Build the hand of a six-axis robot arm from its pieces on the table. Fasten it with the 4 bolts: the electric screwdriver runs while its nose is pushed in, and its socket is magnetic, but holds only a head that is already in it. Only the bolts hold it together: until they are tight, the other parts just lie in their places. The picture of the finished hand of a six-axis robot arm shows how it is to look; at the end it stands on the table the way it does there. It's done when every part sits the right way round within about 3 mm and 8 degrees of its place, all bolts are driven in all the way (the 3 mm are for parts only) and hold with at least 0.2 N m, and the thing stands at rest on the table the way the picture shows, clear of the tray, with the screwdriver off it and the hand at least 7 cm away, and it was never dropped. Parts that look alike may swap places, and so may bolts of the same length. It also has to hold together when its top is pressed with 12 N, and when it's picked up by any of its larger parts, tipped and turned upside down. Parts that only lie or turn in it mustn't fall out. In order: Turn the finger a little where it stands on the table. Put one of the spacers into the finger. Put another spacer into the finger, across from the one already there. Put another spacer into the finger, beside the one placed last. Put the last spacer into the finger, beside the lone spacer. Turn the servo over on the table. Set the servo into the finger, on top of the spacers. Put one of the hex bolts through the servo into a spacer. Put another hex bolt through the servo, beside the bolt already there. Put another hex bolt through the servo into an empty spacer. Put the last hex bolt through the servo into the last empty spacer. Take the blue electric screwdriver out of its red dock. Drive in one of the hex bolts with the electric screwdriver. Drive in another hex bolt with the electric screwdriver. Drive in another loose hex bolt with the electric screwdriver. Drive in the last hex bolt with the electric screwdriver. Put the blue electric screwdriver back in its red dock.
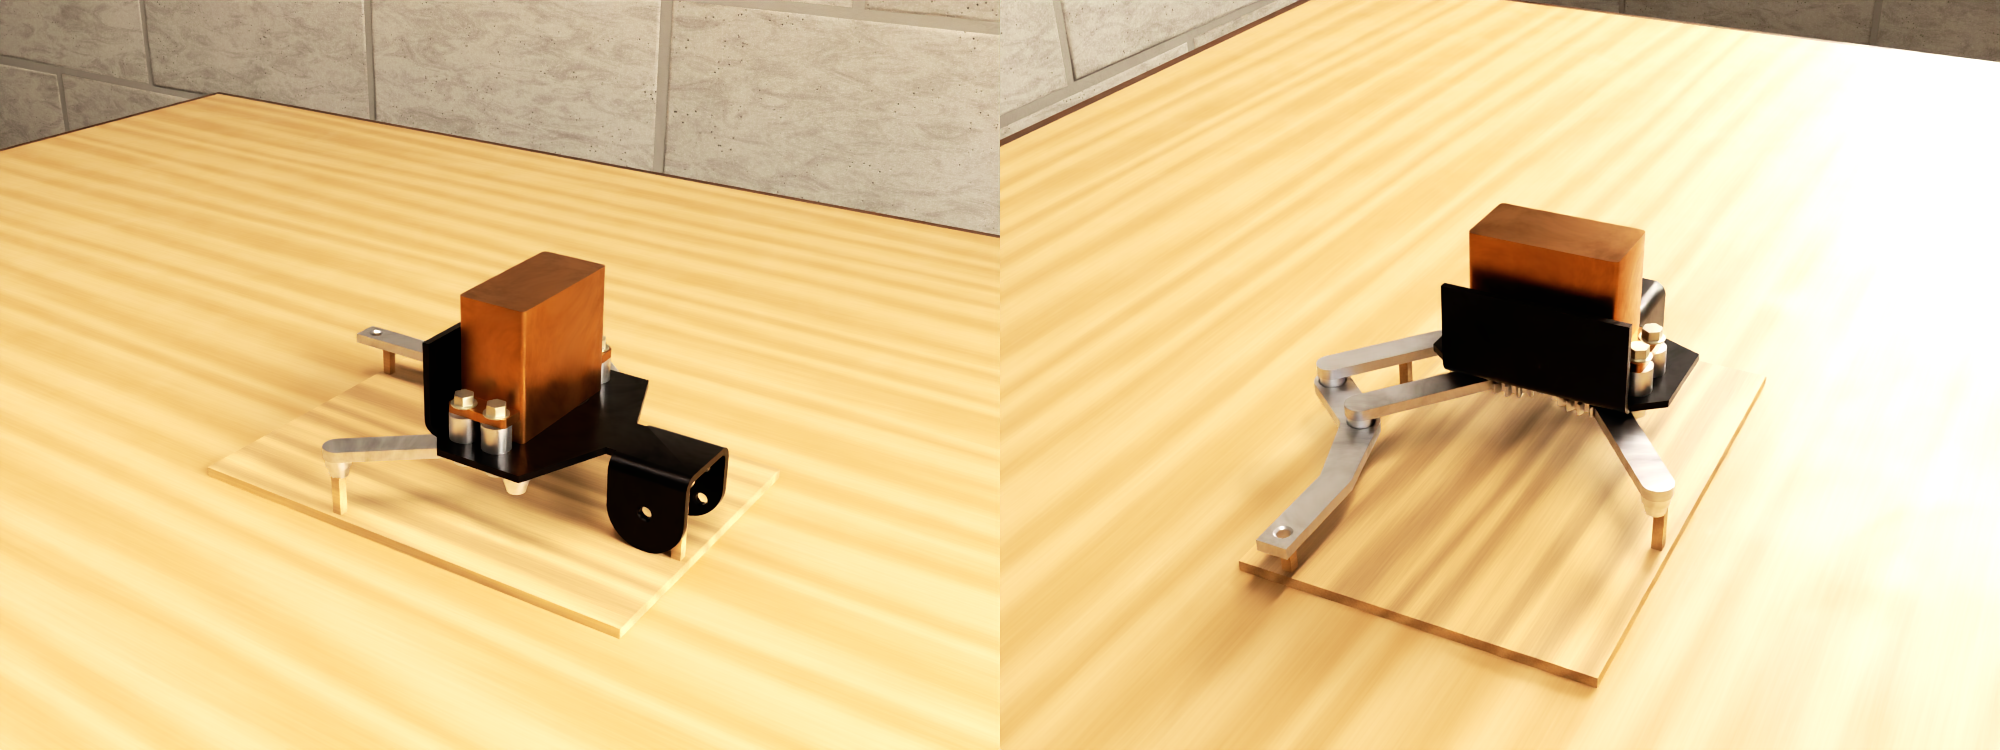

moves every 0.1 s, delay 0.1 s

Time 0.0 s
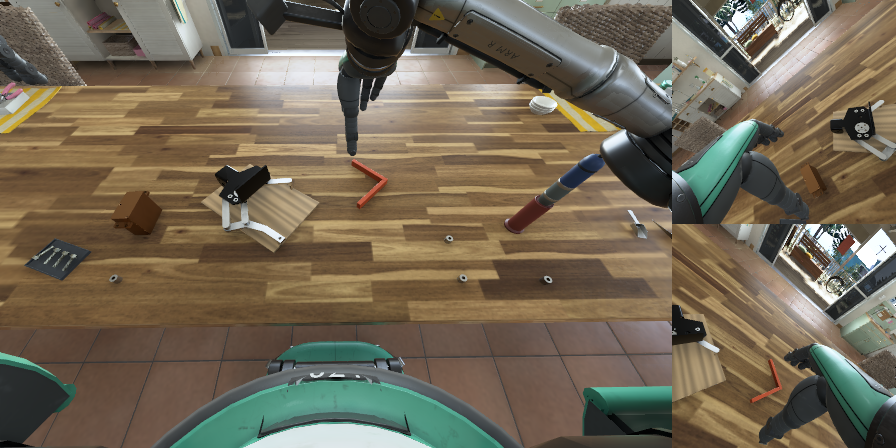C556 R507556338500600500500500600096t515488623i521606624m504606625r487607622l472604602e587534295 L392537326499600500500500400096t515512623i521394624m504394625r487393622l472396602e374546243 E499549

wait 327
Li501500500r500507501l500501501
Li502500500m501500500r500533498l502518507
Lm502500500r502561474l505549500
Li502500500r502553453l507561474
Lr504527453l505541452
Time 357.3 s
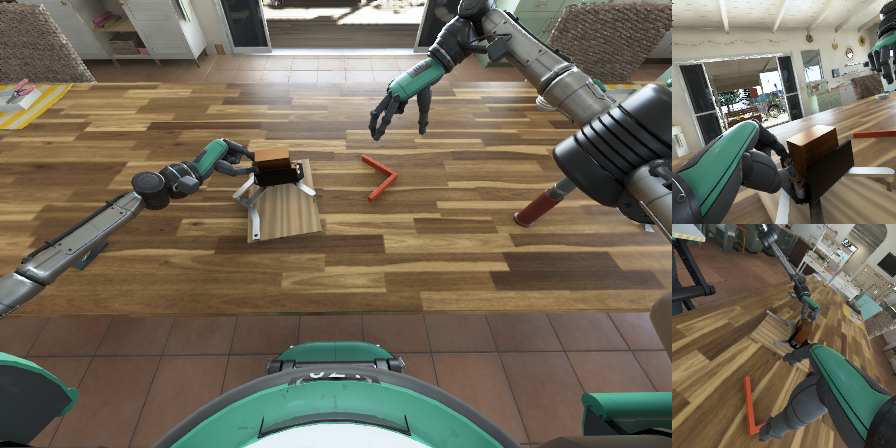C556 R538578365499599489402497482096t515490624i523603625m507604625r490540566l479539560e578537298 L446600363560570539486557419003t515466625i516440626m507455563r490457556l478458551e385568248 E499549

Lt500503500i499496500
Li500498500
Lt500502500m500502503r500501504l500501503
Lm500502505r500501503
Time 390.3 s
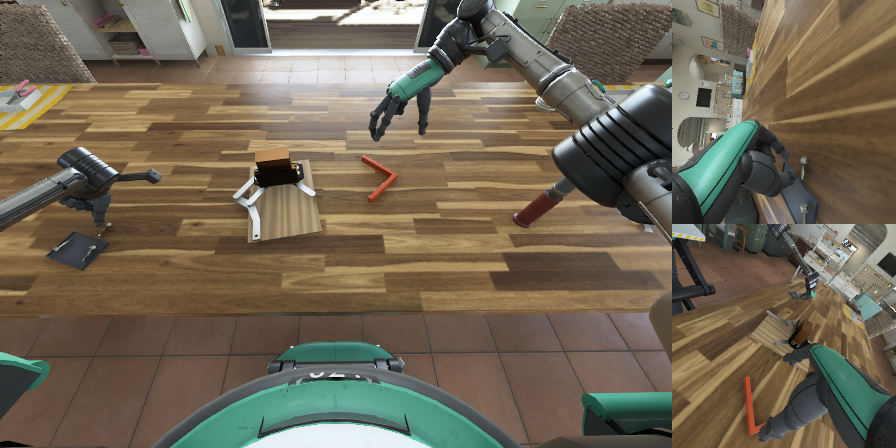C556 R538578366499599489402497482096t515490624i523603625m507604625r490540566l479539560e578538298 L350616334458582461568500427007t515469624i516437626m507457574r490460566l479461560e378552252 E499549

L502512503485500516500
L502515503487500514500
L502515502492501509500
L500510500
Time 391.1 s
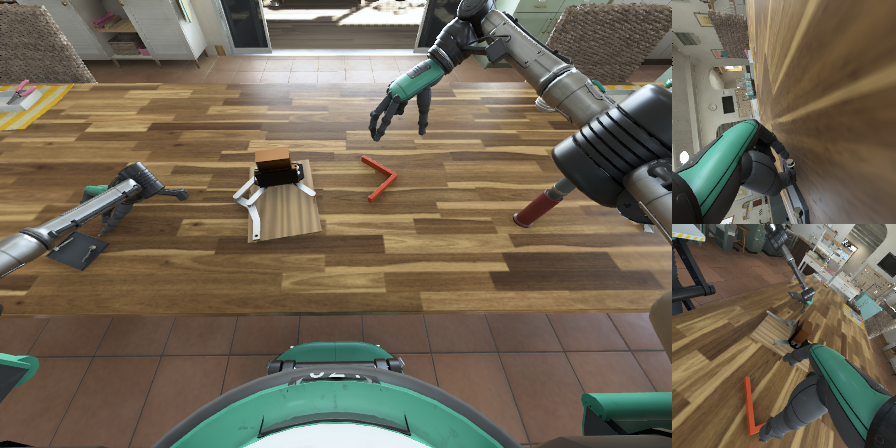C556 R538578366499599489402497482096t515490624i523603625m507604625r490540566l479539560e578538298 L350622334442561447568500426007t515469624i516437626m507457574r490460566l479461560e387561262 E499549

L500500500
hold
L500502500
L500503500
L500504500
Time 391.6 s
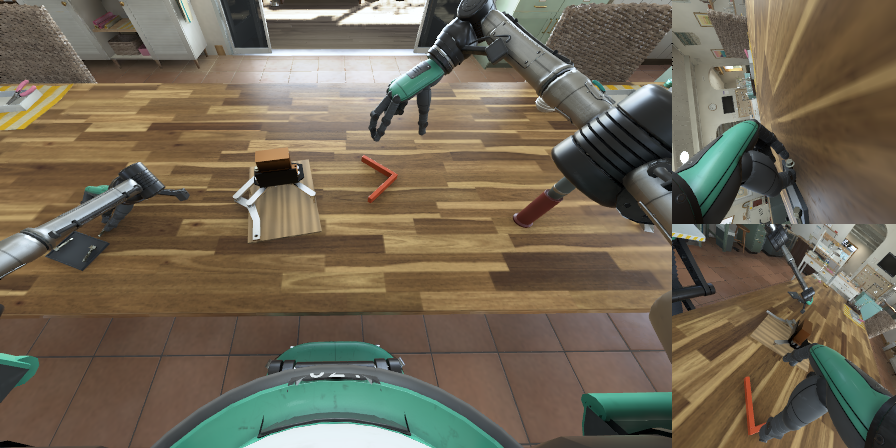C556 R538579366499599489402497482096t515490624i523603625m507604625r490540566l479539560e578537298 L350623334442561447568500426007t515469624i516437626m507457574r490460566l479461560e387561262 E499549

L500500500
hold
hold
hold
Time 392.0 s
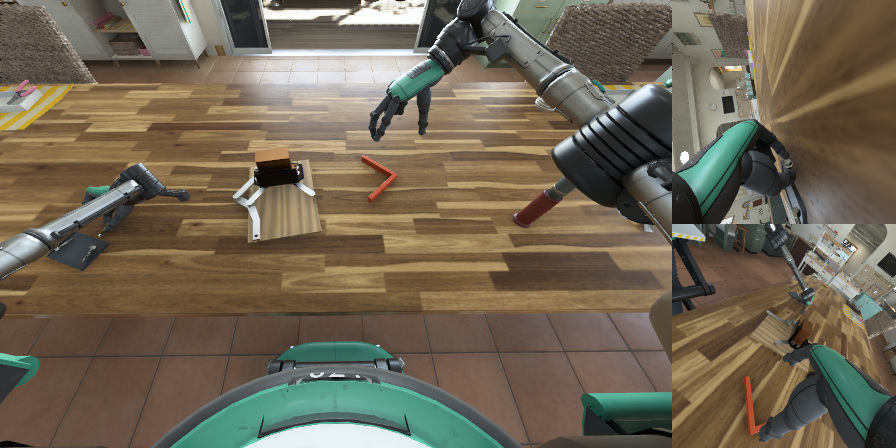C556 R538579366499599489402497482096t515490624i523603625m507604625r490540566l479539560e578538298 L350623334442561447568500426007t515469624i515437625m507457574r490460566l479461560e387561262 E499549

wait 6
Li499499500
hold
hold
hold
hold
Lt501500500i500501500
hold
Lt501499500
Lt501495500i501506500
hold
Lt500495500i501506500
Lt500495500i501507500
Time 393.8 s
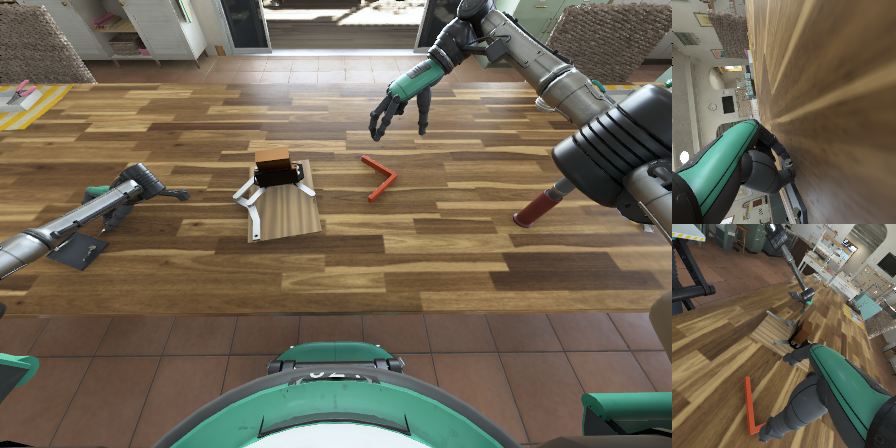C556 R538579366499599489402497482096t515490624i523603625m507604625r490540566l479539560e578538298 L350623334442561447568500426003t515466625i516440626m507456574r490460566l479461560e387561262 E499549

L500500499t500497499i501506498
Lt501492497i502509496m500500497r500499498l500500498
Lt501490496i502511495r500500497
Lm500500497r500500497l501500497
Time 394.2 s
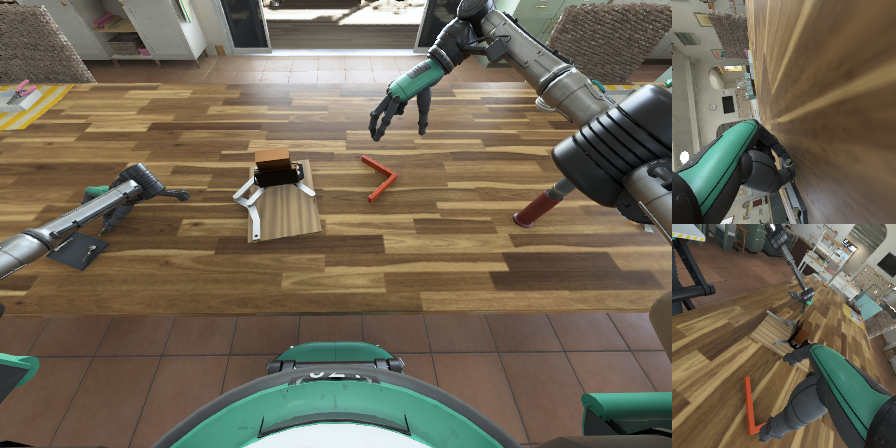C556 R538579366499599489402497482096t515490624i523603625m507604625r490540566l479539560e578538298 L350623334442561447568500426001t515465624i516442626m507456573r490460564l479461559e387561262 E499549

Lt501490497i501512496m500500497r500500497
Li502511496m500500497r500500497l501499497
Lm500500497r500500497
Lm500500497r500499497l500500498
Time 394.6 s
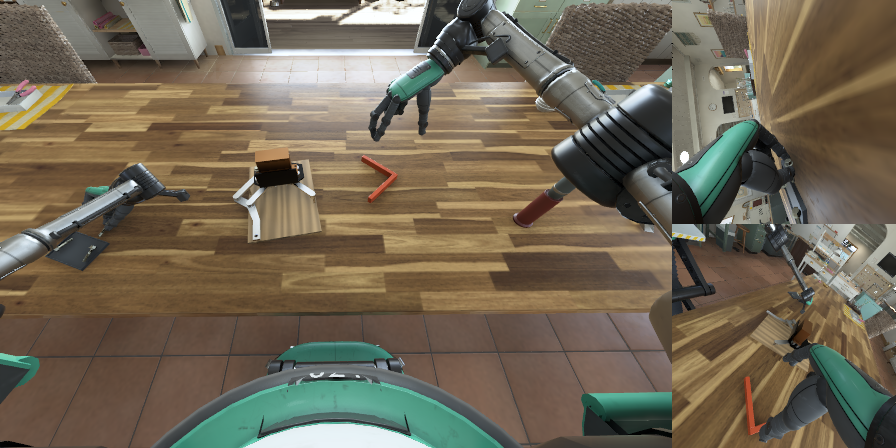C556 R538579366499599489402497482096t515490624i523603625m507604625r490540566l479539560e578538298 L350623334442561447568500426000t515465624i516443626m507456569r490460561l479460555e387561262 E499549

Lm500500497r500499497l500500498
Lm500500497l500500498
Lm500500497r500499498l500499498
hold
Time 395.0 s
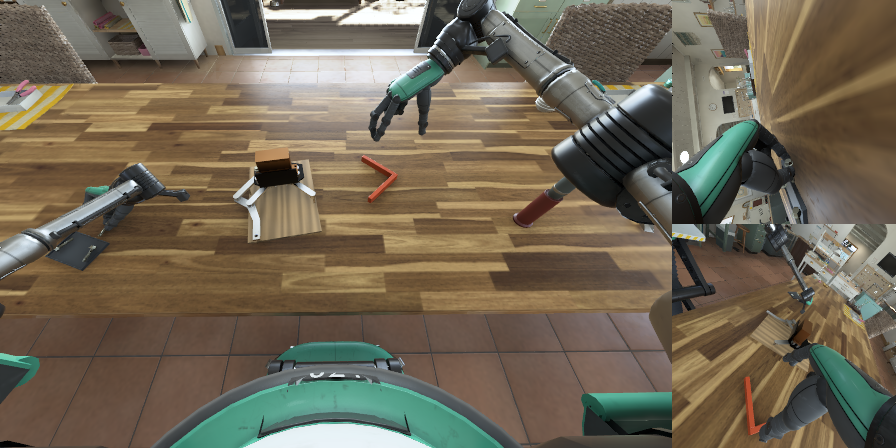C556 R538579366499599489402497482096t515490624i523603625m507604625r490540566l479539560e578537298 L350623334442561447568500426000t515465624i516443626m507456565r490459558l479460553e387561262 E499549

Lt502490497m500499498r500499499l500499499
Lr500499499l500499499
hold
hold
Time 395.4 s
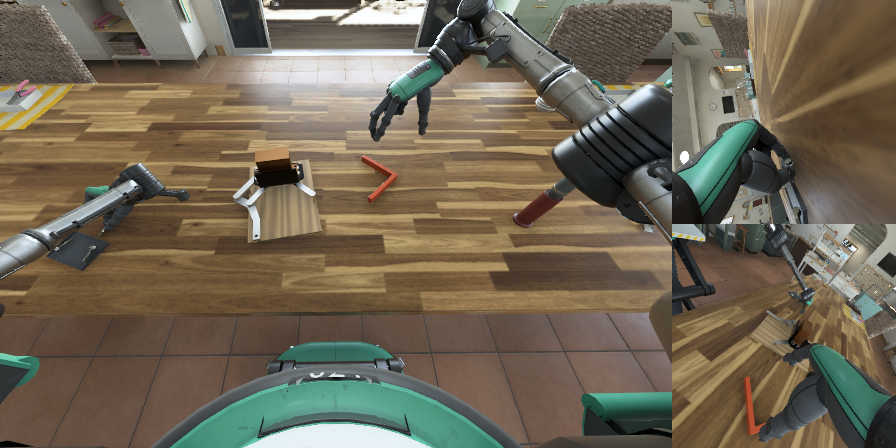C556 R538579366499599489402497482096t515490624i523603625m507604625r490540566l479539560e578537298 L350623334442561447568500426001t515465624i516443626m507455563r490458556l478459551e387561262 E499549

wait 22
L500497500
L500489500
L502478501501501499500i501511497
L510468502503504495500
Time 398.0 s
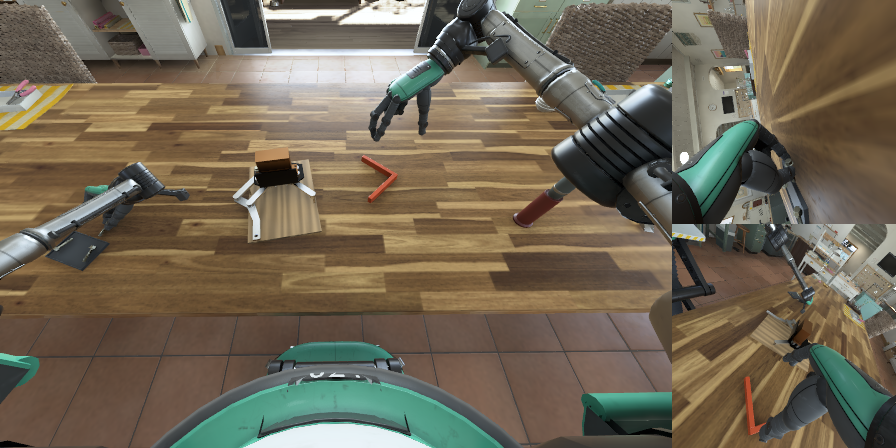C556 R538579366499599489402497482096t515490624i523603625m507604625r490540566l479539560e578538298 L350622334442561447568500426001t516465624i516443625m507455563r490458556l478459551e386561262 E499549

L521464504505509489500
L531468507508515484500t501489497
L539474509510518480500
L544480509511520478500
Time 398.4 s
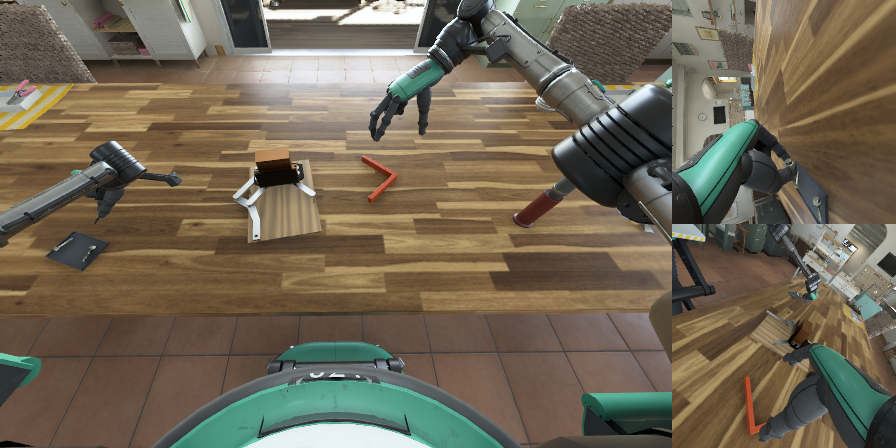C556 R538578366499599489402497482096t515490624i523603625m507604625r490540566l479539560e578537298 L358609336445572458558497418001t516465624i516443626m507455563r490458556l478459551e380554255 E499549

L544483509512520478500t501490497
L543485510512520478500
L543486510511520477500
L542485511511521477500
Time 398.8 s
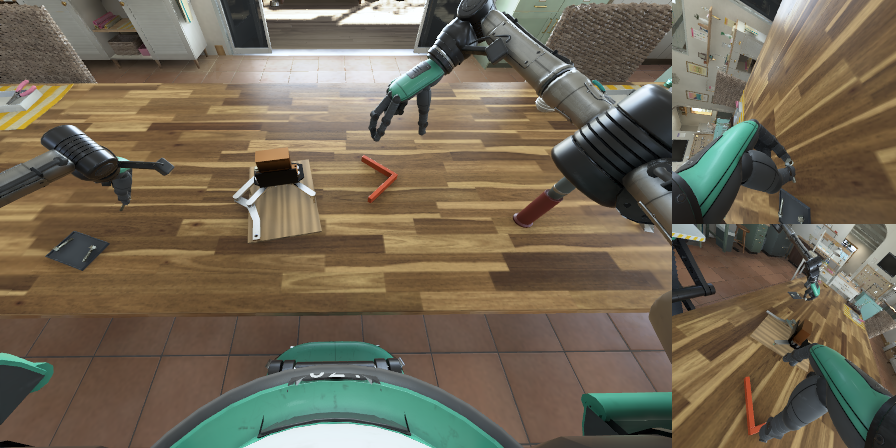C556 R538579366499599489402497482096t515490624i523603625m507604625r490540566l479539560e578537298 L376603341461591484532497405001t516464624i516443626m507455563r490458556l478459551e374544246 E499549

L542485512512521477500
L542486512512520477500
L542487511511520476500i502511496
L541487511511521476500
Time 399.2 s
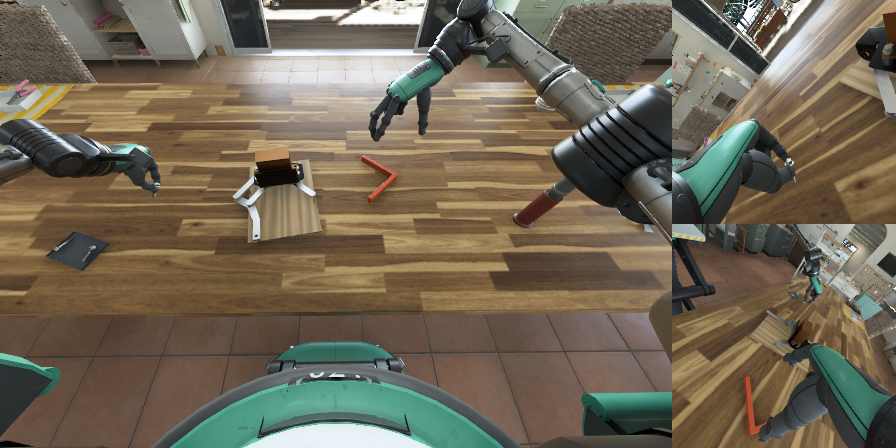C556 R538579366499599489402497482096t515490624i523603625m507604625r490540566l479539560e578538298 L395598346489599506503506400001t516464624i516443626m507455563r490458556l478459551e371536240 E499549

L540487512512521477500
L540487513512520477500
L540487514512520477500
L541487515512520477500
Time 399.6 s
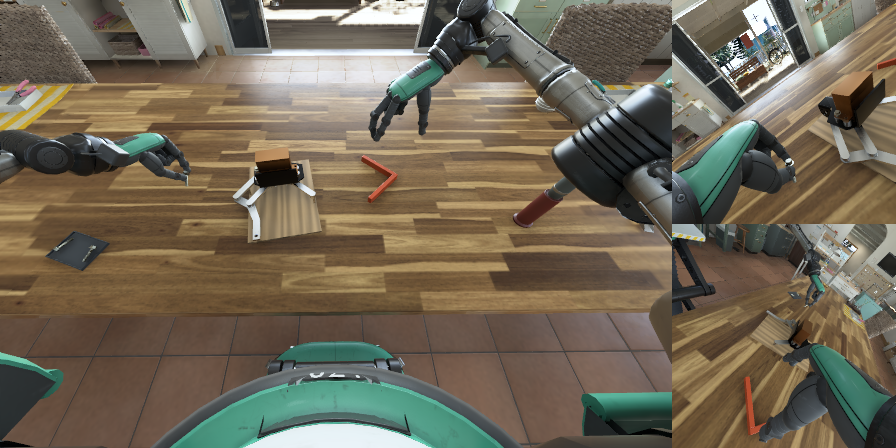C556 R538578366499599489402497482096t515490624i523603625m507604625r490540566l479539560e578538298 L413593351523596518479523405000t516465624i516443626m507455563r490458556l478459551e371537240 E499549

L541489515512519478500e511538518
L540493514512518479500
L538499513510516481500
L532510509506511487500
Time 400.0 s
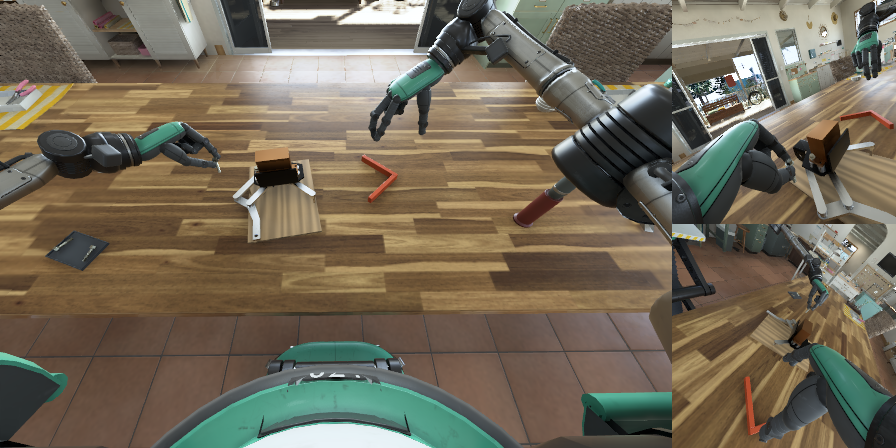C556 R538578366499599489402497482096t515490624i523603625m507604625r490540566l479539560e578537298 L431588356556580521465545418000t516465624i516443626m507455563r490458556l478459551e376551246 E499549

L526518506503505494500t500490497
L519520504
L513516502
L506508501t501490497
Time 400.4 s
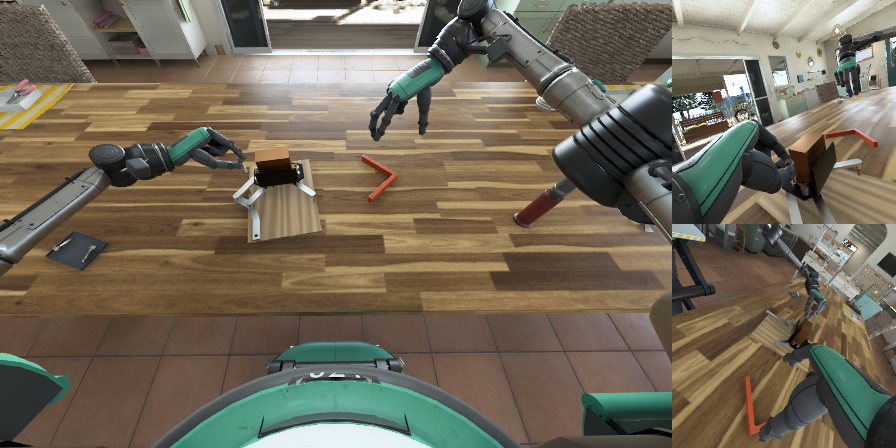C556 R538578366499599489402497482096t515490624i523603625m507604625r490540566l479539560e578537298 L442593359567572518462554425000t515464624i516443626m507455563r490458556l478459551e383563252 E499549

L501503500500500500500
hold
hold
hold
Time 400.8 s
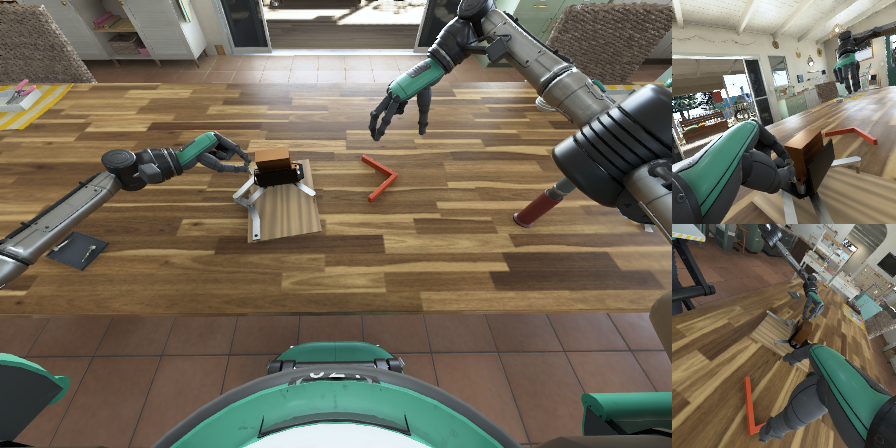C556 R538578366499599489402497482096t515490624i523603625m507604625r490540566l479539560e578537298 L444595359567572519463554425000t515464624i516443626m507455563r490458556l478459551e384565252 E499549

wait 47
L501500499500499500500
L502500499500495500500
L503499499500490500500
L504499498500487500500
L505500498500486500500
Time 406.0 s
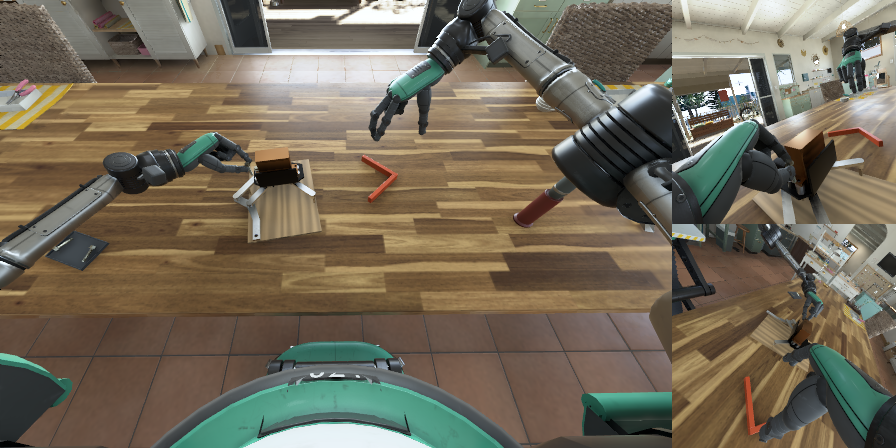C556 R538578366499599489402497482096t515490624i523603625m507604625r490540566l479539560e578537298 L444595359565572523468554422000t515464624i516443626m507455563r490458556l478459551e383564250 E499549

L506500499500485501500
L506499499500485501500
L506498499501486500500
L504500499501488500500e491470509
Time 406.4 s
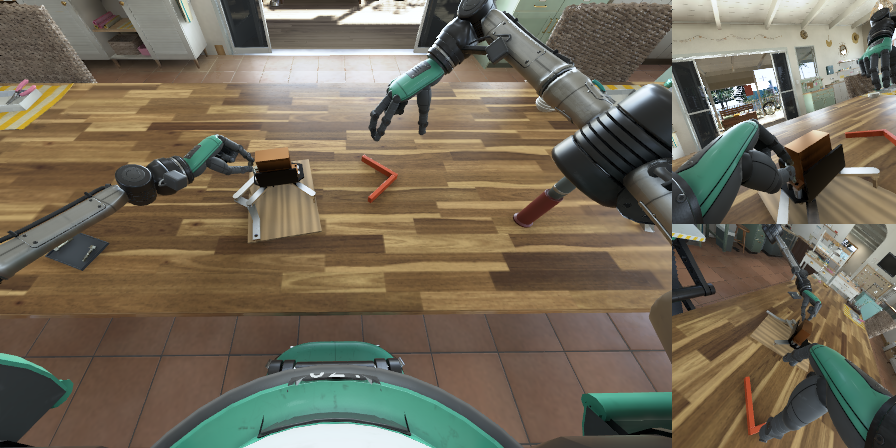C556 R538578366499599489402497482096t515490624i523603625m507604625r490540566l479539560e578537298 L446595359559573536484554417000t515464624i516443626m507455563r490458556l478459551e379557248 E499549

L501502499500492500500
L499505499
L500503499
hold
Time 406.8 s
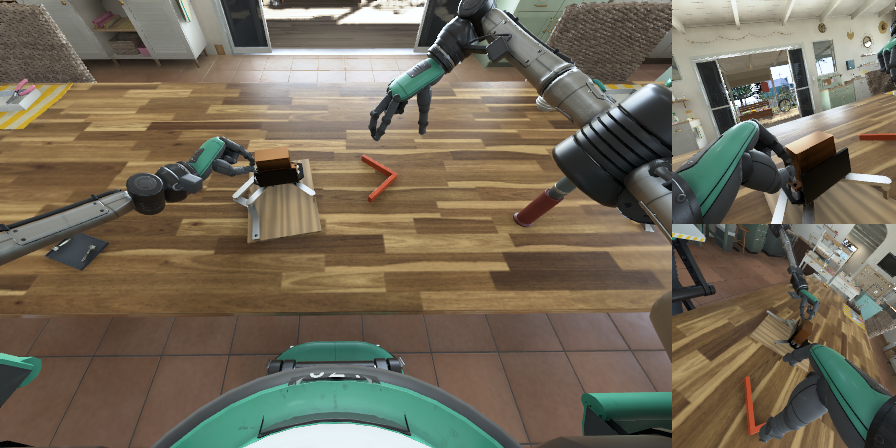C556 R538578365499599489402497482096t515490624i523603625m507604625r490540566l479539560e578537298 L447596359554572543494554416000t515464624i516443626m507455563r490458556l478459551e376549250 E499549

hold
hold
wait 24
Lt502490497
hold
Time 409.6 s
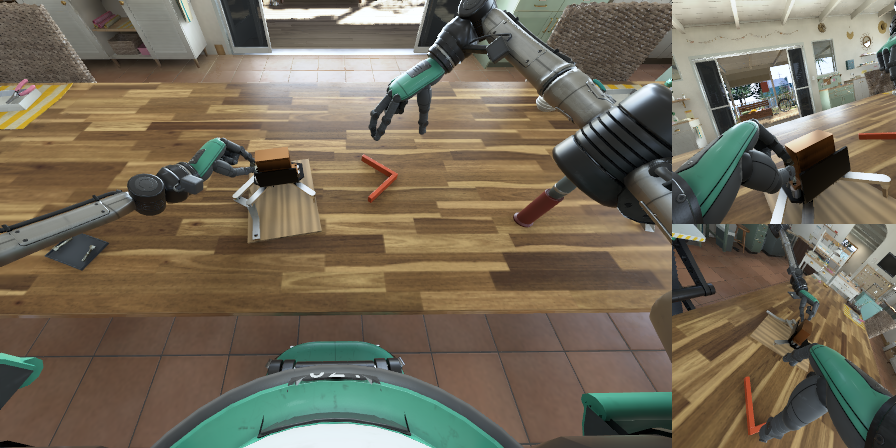C556 R538578365499599489402497482096t515490624i523603625m507604625r490540566l479539560e578537298 L447596359554572543494554416000t515464624i516443626m507455563r490458556l478459551e377550250 E499549

hold
Lt501490497
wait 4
Lt500490497
hold
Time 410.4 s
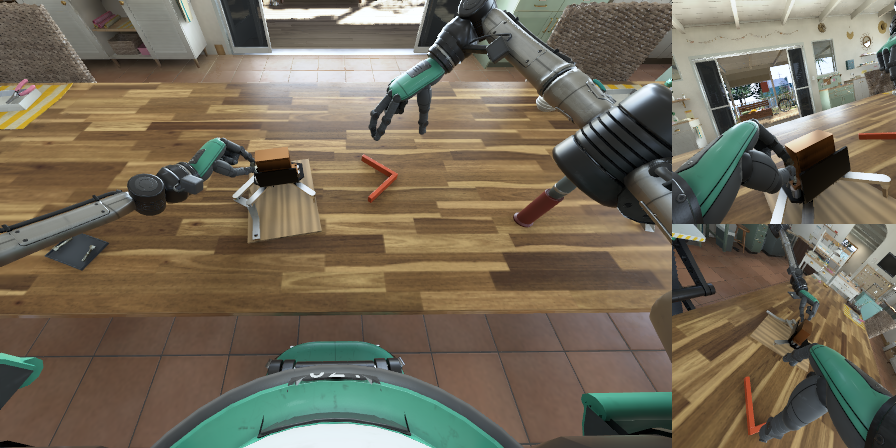C556 R538578365499599489402497482096t515490624i523603625m507604625r490540566l479539560e578537298 L447596359554572543494554416000t516465624i516443626m507455563r490458556l478459551e377550250 E499549

hold
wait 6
L500500500
L500501500
hold
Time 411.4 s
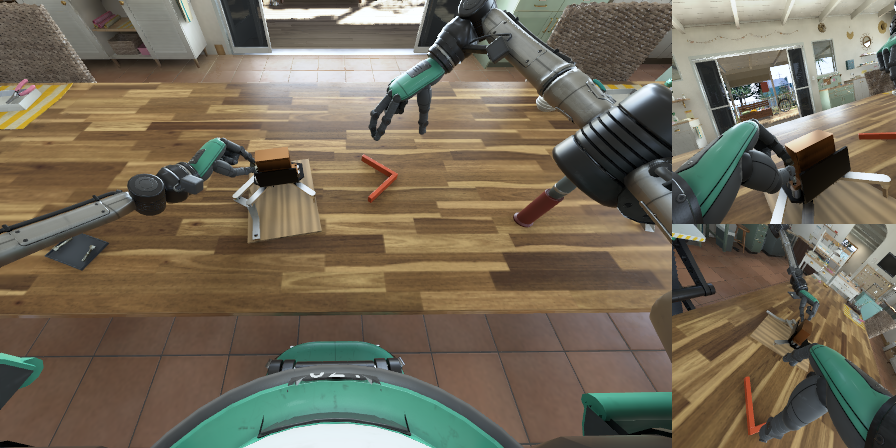C556 R538578365499599489402497482096t515490624i523603625m507604625r490540566l479539560e578537298 L447596359554572543494554416000t516464624i516443626m507455563r490458556l478459551e377550250 E499549

L499501500
L499501500
L500501500
hold
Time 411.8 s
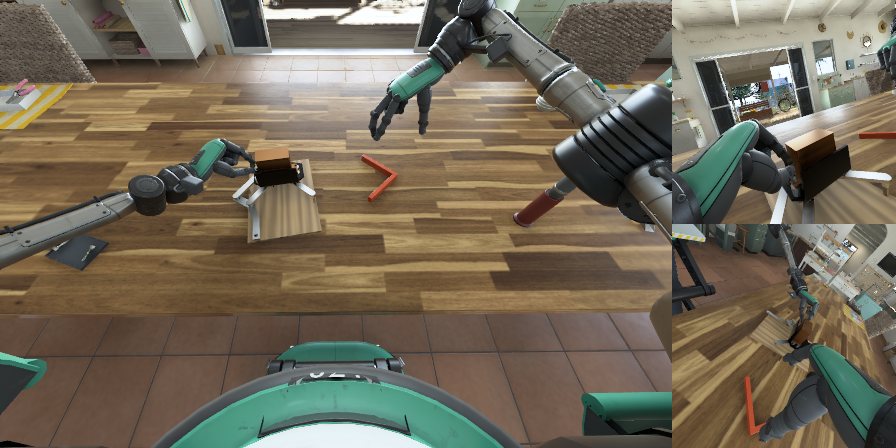C556 R538578365499599489402497482096t515490624i523603625m507604625r490540566l479539560e578537298 L447597359555572543494554416000t516464624i516443626m507455563r490458556l478459551e377550250 E499549

L500501500
hold
L500501499
L501501500
L501502500t501489497
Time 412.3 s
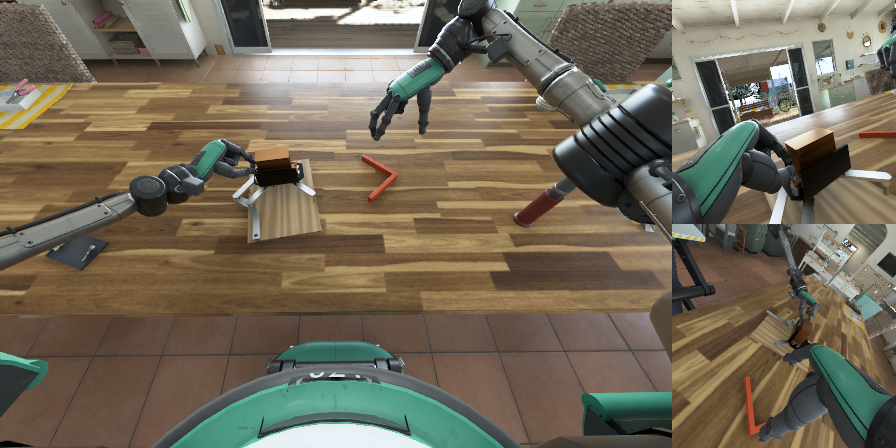C556 R538578365499599489402497482096t515490624i523603625m507604625r490540566l479539560e578537298 L447597359554572543494554416000t516464624i516443626m507455563r490458556l478459551e377551250 E499549

L500503500
L500503499t501490497
L500503499
L500503500
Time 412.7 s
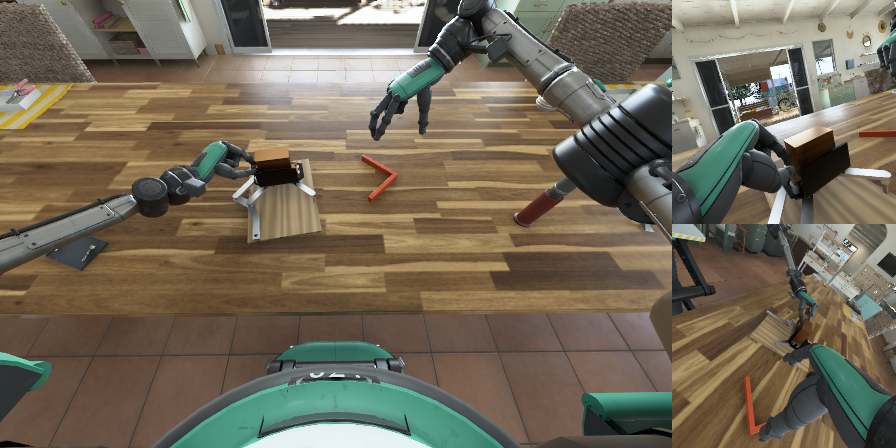C556 R538578365499599489402497482096t515490624i523603625m507604625r490540566l479539560e578537298 L447598359554572543494554416000t515464624i516443626m507455563r490458556l478459551e377552250 E499549

L500504500
L500504500
L500501500
L500498499
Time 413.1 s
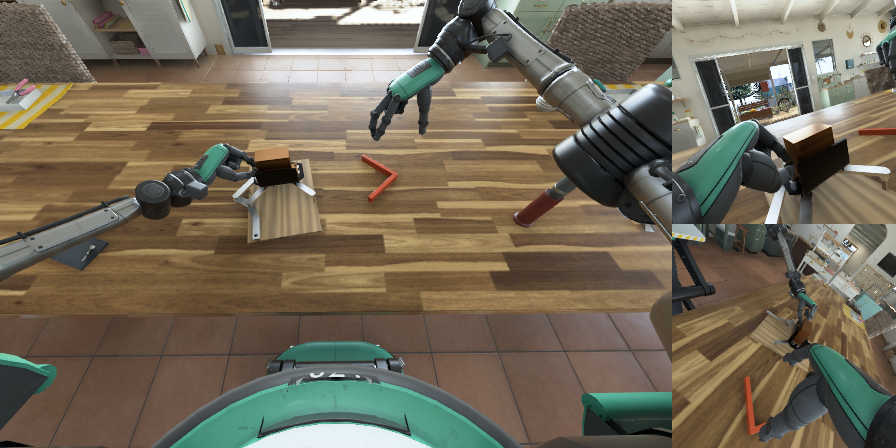C556 R538578365499599489402497482096t515490624i523603625m507604625r490540566l479539560e578537298 L447600359554572543494554416000t515464624i516443626m507455563r490458556l478459551e378554250 E499549

L500498499
hold
hold
Lt502490497
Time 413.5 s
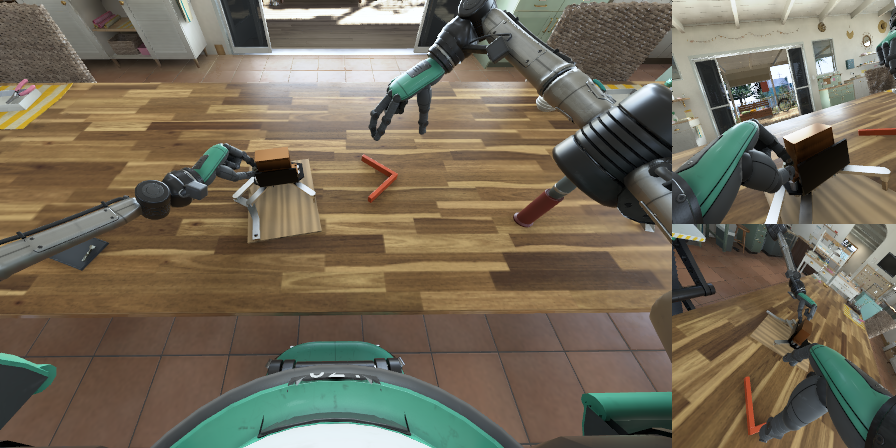C556 R538578365499599489402497482096t515490624i523603625m507604625r490540566l479539560e578537298 L447600359554572543494554416000t515464624i516443626m507455563r490458556l478459551e378553250 E499549

hold
Lt501492498i501507498
L500500499t500497499i500503499
Lt500501500i500499500
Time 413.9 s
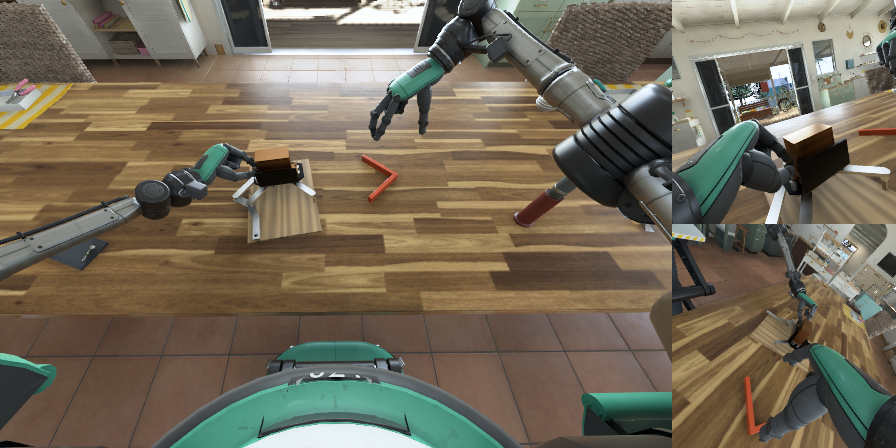C556 R538578365499599489402497482096t515490624i523603625m507604625r490540566l479539560e578537298 L447600359554572543494554416000t515464624i516443626m507455563r490458556l478459551e378553250 E499549

L500501498i500499500
L500501498t500502500i500498500
Lt500502500i500498500
Lt500505500i499495500m500501502r500501502l500501502
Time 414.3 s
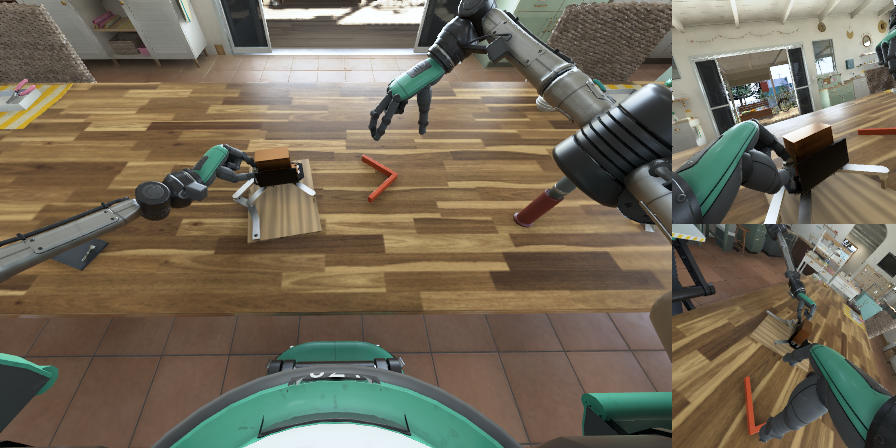C556 R538578365499599489402497482096t515490624i523603625m507604625r490540566l479539560e578537298 L447600359555572543494554416003t515466625i516441626m507455563r490458556l478458551e378554249 E499549

Lt500503500m500501506r500501505l500501504
Lr500501505l501502505
Lm499500506r500501506l501501505
Lm500500502r500501505l500501504
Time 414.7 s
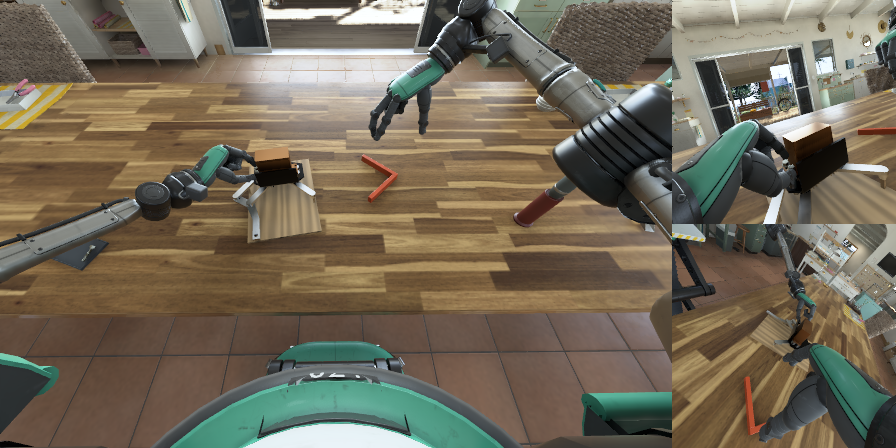C556 R538578365499599489402497482096t515490624i523603625m507604625r490540566l479539560e578537298 L447600358554572543494554416008t515470625i515436626m507456568r490459560l479460555e378554249 E499549

Lm500500502l500500503
Lm500500502r500500502
Ll500500501
Lm500500502
Lm500500502
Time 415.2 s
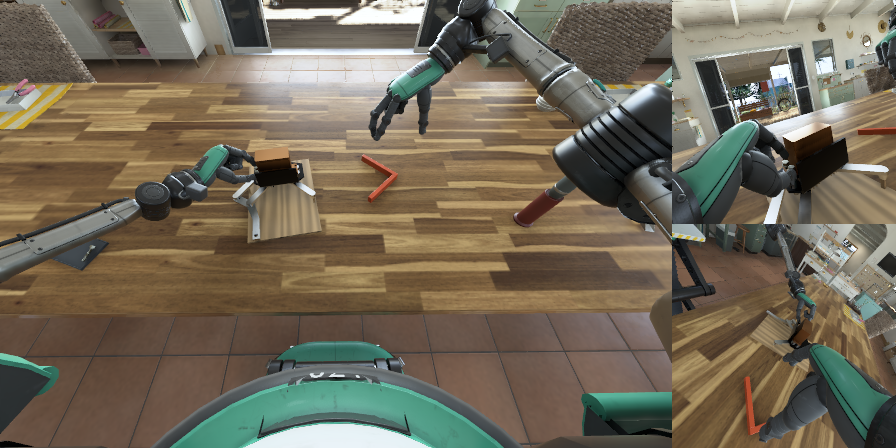C556 R538578365499599489402497482096t515490624i523603625m507604625r490540566l479539560e578537298 L447600358554572543494554416009t515470625i515436626m506456572r490460566l479461559e378554249 E499549

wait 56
Ri500502499m499495500
Rt500499500i497502499m498471495
Ri494503499m499448475
Rt500499499i494504498m500451458
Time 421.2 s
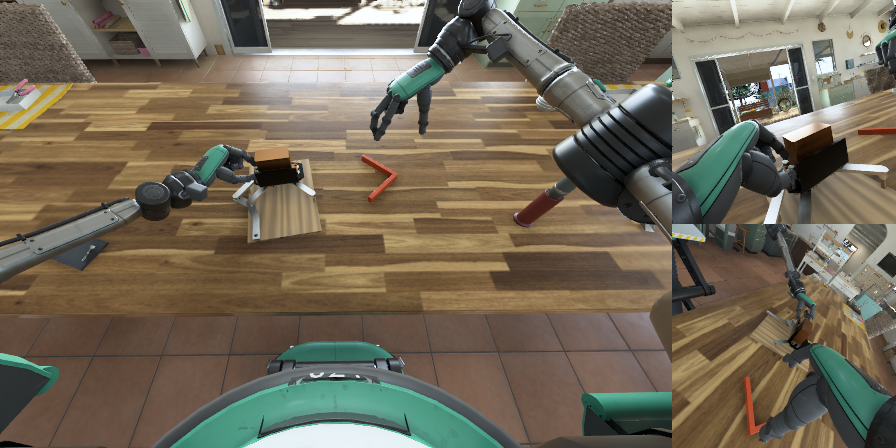C556 R538578365499599489402497482093t515489623i522601626m505593625r490540566l479539560e578537298 L447600358554572543494554416009t515470625i515436626m506456574r490460566l479461560e378554249 E499549

Rt500499500i497503499m500474459
Ri498502499m500492480
Ri499501500m501498491
Ri499500500m501499495
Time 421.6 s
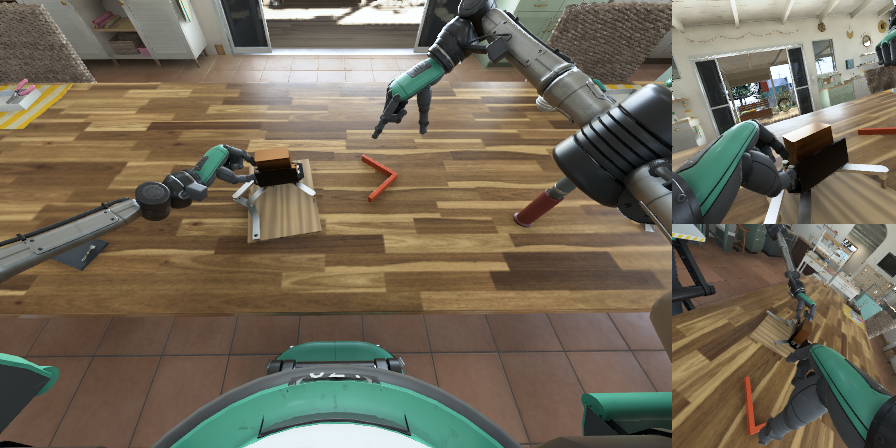C556 R538578365499599489402497482072t515488623i517605624m506544579r490540566l479539560e578537298 L447600358554572543494554416009t515470625i515436626m506456574r490460566l479461560e378554249 E499549

hold
Ri499500500
L497498499
L490495498
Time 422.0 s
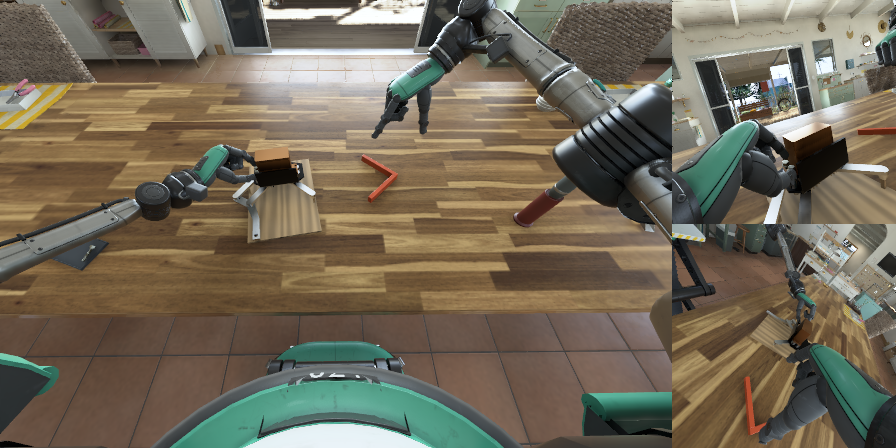C556 R538578365499599489402497482072t515488623i516605624m506543574r490540566l479539560e578537298 L447600358554572543494554416009t515470625i515436626m506456574r490460566l479461560e378554249 E499549

L483488496
L478478495
L479472496
L483473497
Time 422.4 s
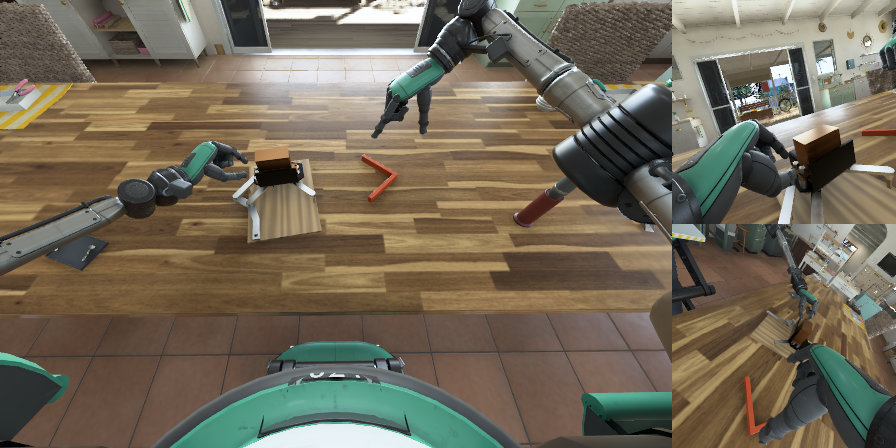C556 R538578365499599489402497482072t515488623i515606624m506543574r490540566l479539560e578537298 L441596357554572543494554416009t515470625i515436626m506456574r490460566l479461560e376552245 E499549

L490482498
L495490499
hold
hold
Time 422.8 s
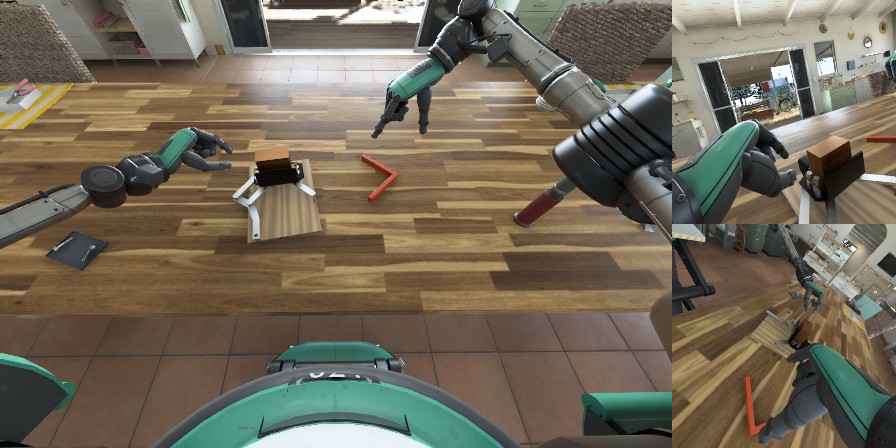C556 R538578365499599489402497482072t515488623i515606624m506543574r490540566l479539560e578537298 L436588356554572543494554416009t515470625i515436626m506456574r490460566l479461560e374547242 E499549

hold
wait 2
B499503500
B497508500
B495514500
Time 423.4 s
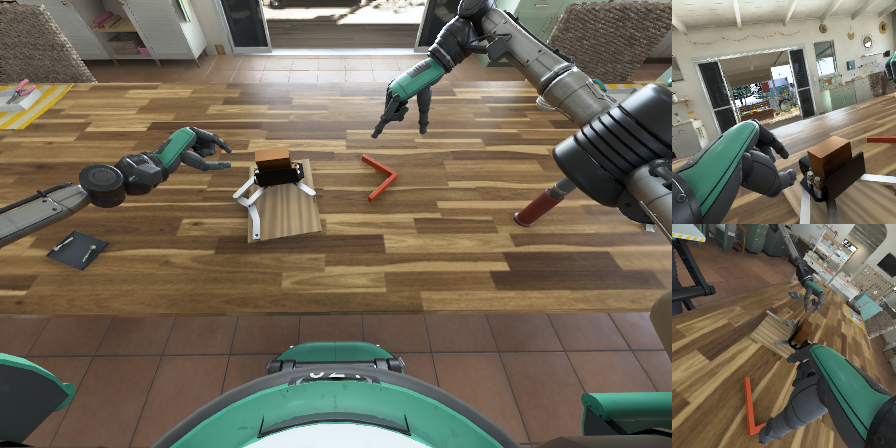C556 R537578365498599489402497482072t515488623i515606624m506543574r490540566l479539560e578537298 L436588356554572542493554416009t515470625i515436626m506456574r490460566l479461560e373547242 E499549

B494518500
B493523500
B491528500
B489532500
